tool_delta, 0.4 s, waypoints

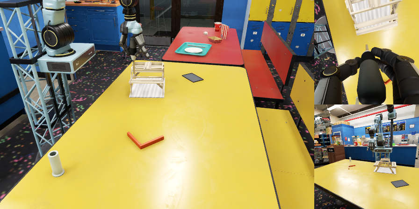R -144 413 1324, 0 100 0, 95 0 -32, 24, tips 0 -22 175, 30 19 177, 0 26 178, -30 105 172. Base. Camera 729, 0 49 87, 100 1 0

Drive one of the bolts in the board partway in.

R595511493500500493485t500524489i500481492m500478492r500503498 B500500500
